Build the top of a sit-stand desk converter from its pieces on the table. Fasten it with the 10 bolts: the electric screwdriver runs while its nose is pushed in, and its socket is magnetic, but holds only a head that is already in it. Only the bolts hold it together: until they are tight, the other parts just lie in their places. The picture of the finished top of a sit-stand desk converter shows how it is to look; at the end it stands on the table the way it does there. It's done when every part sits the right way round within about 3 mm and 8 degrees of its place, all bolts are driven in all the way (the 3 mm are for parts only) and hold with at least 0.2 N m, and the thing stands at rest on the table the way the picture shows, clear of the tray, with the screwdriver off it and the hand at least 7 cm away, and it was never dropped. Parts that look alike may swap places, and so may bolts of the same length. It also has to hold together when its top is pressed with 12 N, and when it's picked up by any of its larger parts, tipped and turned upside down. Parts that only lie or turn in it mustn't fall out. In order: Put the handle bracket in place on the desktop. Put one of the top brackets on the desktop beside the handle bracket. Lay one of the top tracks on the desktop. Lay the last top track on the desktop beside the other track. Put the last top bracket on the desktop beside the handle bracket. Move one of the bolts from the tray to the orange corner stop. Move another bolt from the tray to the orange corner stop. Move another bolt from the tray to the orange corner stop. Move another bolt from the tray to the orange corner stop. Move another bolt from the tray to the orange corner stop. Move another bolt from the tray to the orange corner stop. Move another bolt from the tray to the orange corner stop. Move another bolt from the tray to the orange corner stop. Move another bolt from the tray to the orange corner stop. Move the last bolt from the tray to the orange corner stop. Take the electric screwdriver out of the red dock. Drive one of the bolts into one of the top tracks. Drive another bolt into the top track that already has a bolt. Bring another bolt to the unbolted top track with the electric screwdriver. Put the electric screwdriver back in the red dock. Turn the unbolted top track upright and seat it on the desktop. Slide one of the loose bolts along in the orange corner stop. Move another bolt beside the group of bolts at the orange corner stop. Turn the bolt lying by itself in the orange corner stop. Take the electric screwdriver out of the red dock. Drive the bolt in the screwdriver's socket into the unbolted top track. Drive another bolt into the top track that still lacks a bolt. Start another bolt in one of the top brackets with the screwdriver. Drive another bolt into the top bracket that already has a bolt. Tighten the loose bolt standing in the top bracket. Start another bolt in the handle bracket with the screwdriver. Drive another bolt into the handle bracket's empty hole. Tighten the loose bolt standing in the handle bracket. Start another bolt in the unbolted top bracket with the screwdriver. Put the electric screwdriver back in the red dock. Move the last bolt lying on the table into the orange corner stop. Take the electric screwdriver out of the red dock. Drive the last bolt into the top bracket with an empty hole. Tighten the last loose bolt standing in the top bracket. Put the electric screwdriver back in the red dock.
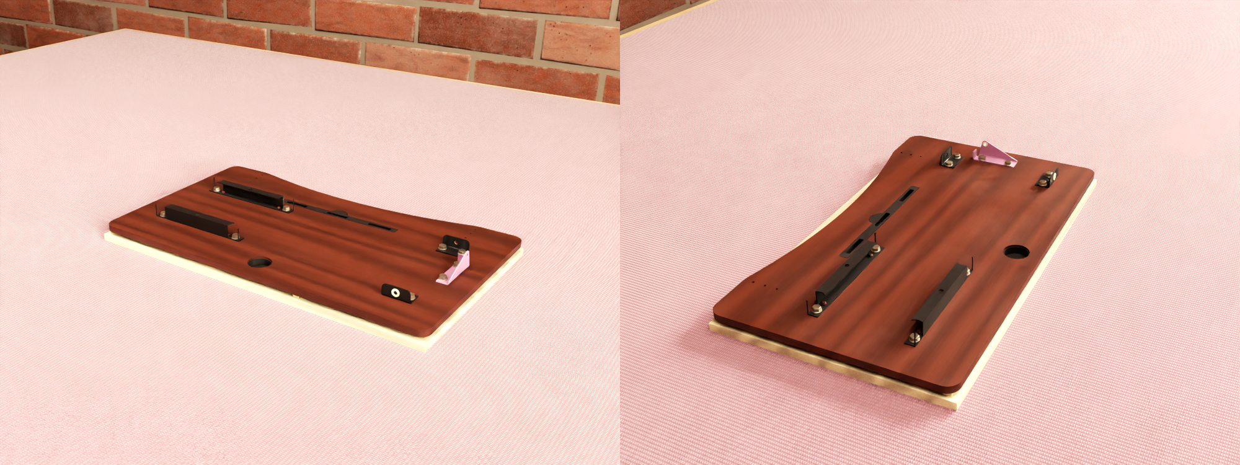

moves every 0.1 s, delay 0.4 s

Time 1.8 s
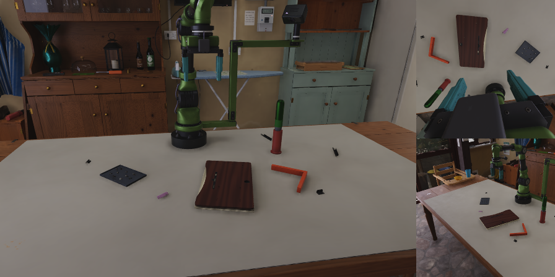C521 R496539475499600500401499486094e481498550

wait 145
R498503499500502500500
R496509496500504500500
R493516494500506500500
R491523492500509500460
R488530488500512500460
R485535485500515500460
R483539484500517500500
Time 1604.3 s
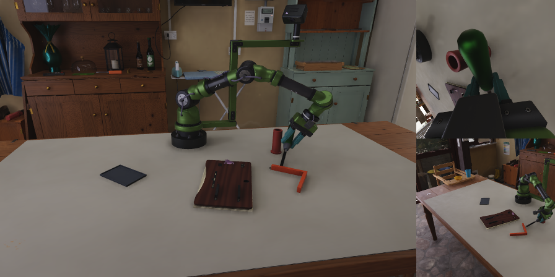C521 R582613519449585517585552492033e539541530

R500500500
hold
hold
hold
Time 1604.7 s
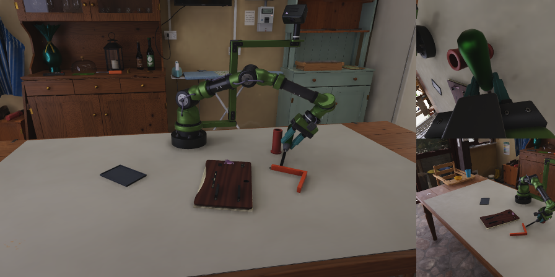C521 R582614518445582517582556495033e542544531

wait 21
R500500499
R500500498
R499500497
R499500498
R499500498
R499499498
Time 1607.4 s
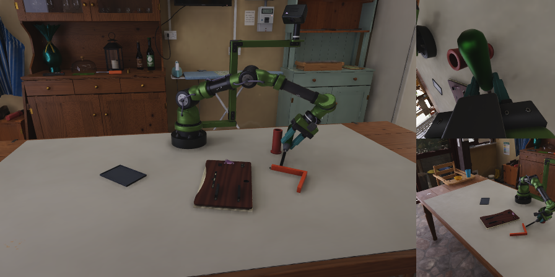C521 R582614518444581517582557495033e542545531

R500499498
R500499499
R500499500
R499498500
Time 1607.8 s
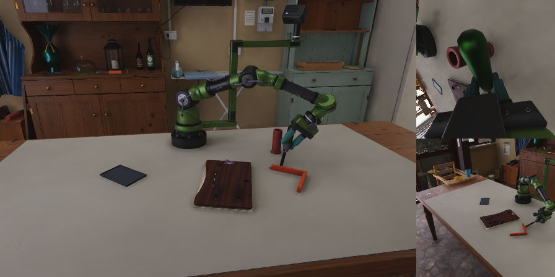C521 R581614517444581517582557495033e542545530

R500498500
R501498499
R500498500
hold
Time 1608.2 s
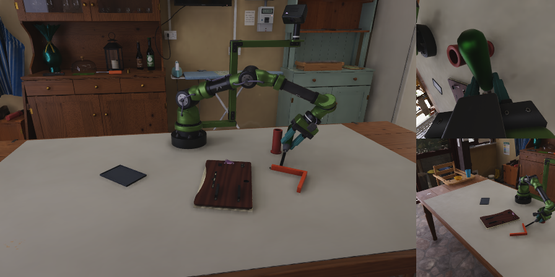C521 R581614517444581517582557496033e542545530

R500499500
R501500501
R502501503
R502500504
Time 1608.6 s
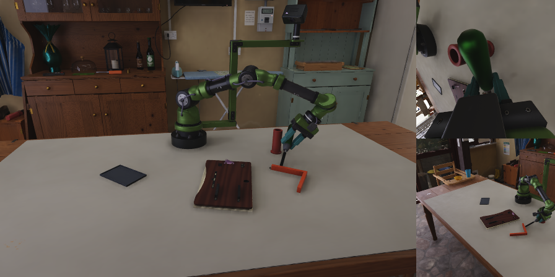C521 R581613517445581518582557496033e542545530

R502499504
R502499504
hold
hold
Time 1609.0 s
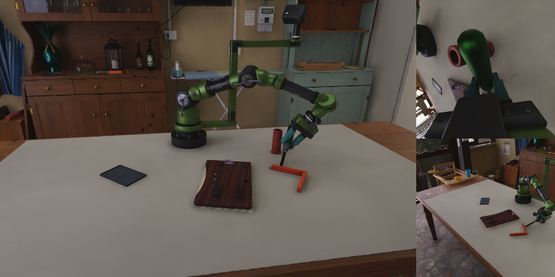C521 R581613517445581518582557496033e542545530

hold
hold
Re501498504
hold
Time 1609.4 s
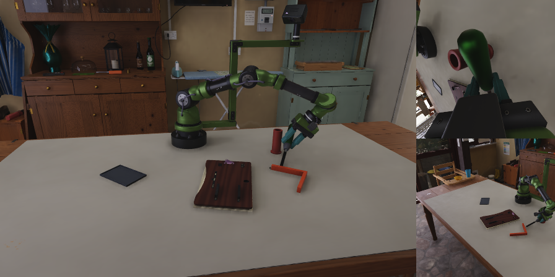C521 R582613519445581518582557496033e542545531

hold
hold
hold
hold
hold
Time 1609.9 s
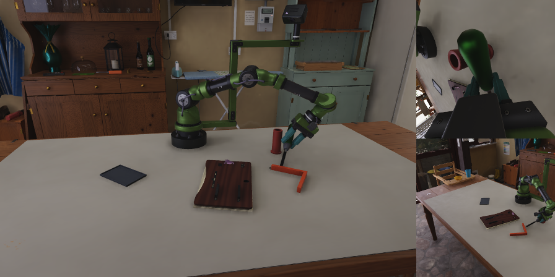C521 R582613519445581518582557496033e543545532

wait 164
R500497501
R501492502
R500487502499502500500
R498484500499505499500
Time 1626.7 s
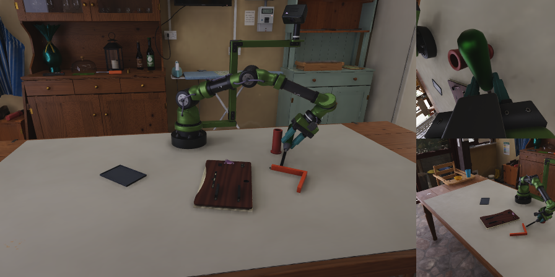C521 R582613519445581518582557496033e543545532

R496484499499508499500
R494486499499512498500
R492488499499515498500e483481489
R491489499498517498500
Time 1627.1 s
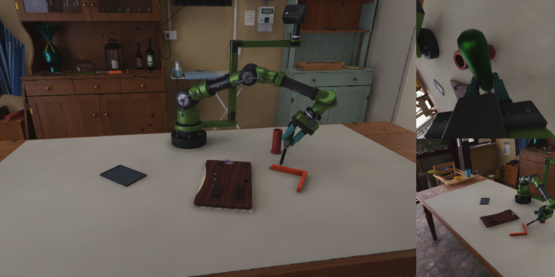C521 R582610519445582518582556493033e542543532

R490490498498518498500
R490492498498518498500
R491493498498518498500
R491494498498518498500
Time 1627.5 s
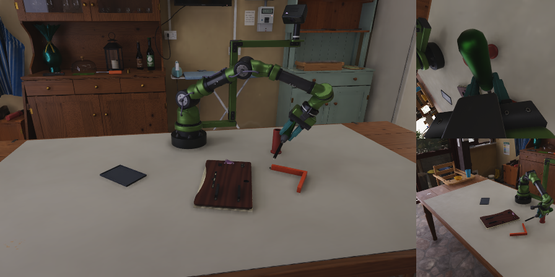C521 R579604519452584526581554476033e537536530

R491494497498518498500
R491495496498517499500
R491495496498517499500
R491495496497518499500
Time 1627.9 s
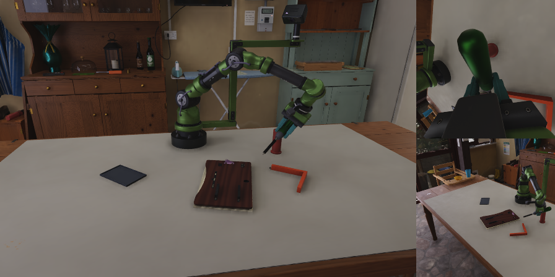C521 R575601518464586535573550452033e529528527

R491495496497518499500
R491496497498518499500
R491496496498518498500
R491496496498517498500
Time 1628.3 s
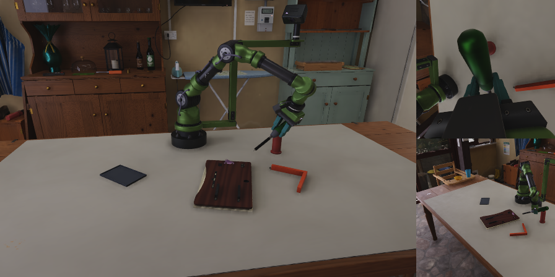C521 R571599516476588540558546433033e521521527

R490496495497517499500
R491495496497518499500
R492495496498518499500
R491495495498517499500
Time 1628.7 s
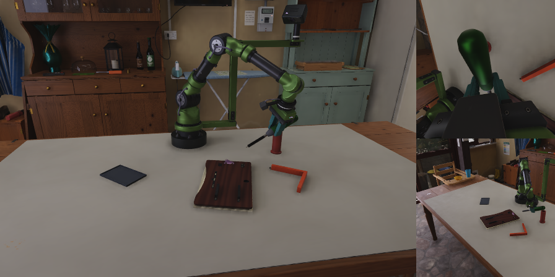C521 R567598515490590542537542417033e514514529

R491496495498517499500
R492496496497518499500
R492496495497518499500
R491496495497517499500
